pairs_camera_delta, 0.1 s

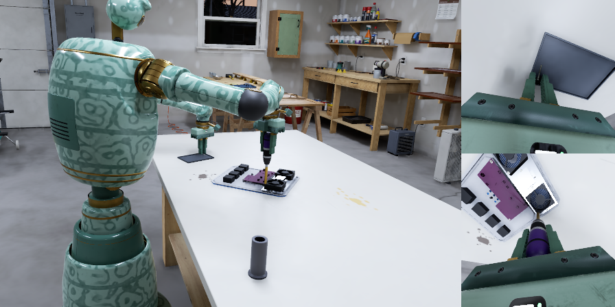R 136 -15 1442, -3 96 29, 70 23 -68, 32. L -139 -10 1918, -4 96 29, -71 18 -68, 13. Base. Camera 557, 4 -96 -28

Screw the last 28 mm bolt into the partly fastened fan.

R: position x=+0 y=+4 z=+1 rotation rx=-0.2 ry=-0.1 rz=+0.3 grip=-32 | L: position x=+0 y=+1 z=+0 rotation rx=-0.2 ry=-0.1 rz=+0.2 grip=+1 | base forward=+0 left=+0 turn_left=+0.0
